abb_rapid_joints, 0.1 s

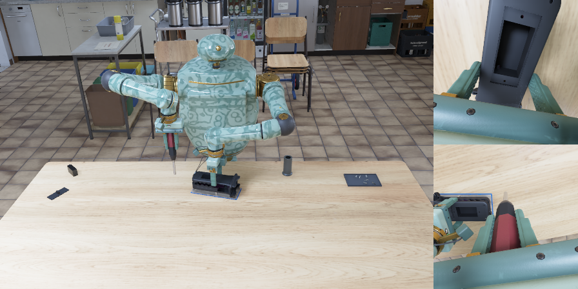R joints 132 41 -111 114 -99 98 -142, 454 -174 250, 0 0 -100, -2 -100 0, 30. L joints 92 14 -96 103 -132 101 -45, 424 3 70, 0 0 -100, -97 25 0, 73. Torso joints 253. Base. Camera 1936 128 1078, -87 -7 -48, -6 100 -4
T_ROB_R: MoveAbsJ [131.8,41.2,-110.8,113.5,-99.1,97.8,-142.0], vmax, fine, tool0;
T_ROB_R: g_MoveTo 29.6;
T_ROB_L: MoveAbsJ [91.6,14.3,-96.2,103.3,-132.4,100.9,-45.2], vmax, fine, tool0;
T_ROB_L: g_MoveTo 72.9;
Set_torso [252.9];
Set_base [0.0,0.0,0.0];

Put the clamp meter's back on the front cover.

T_ROB_R: MoveAbsJ [131.9,41.2,-110.7,113.5,-99.0,97.9,-142.1], vmax, fine, tool0;
T_ROB_R: g_MoveTo 0.0;
T_ROB_L: MoveAbsJ [91.5,14.4,-96.3,103.2,-132.5,100.6,-45.3], vmax, fine, tool0;
T_ROB_L: g_MoveTo 62.7;
Set_base [0.1,-0.1,0.0];
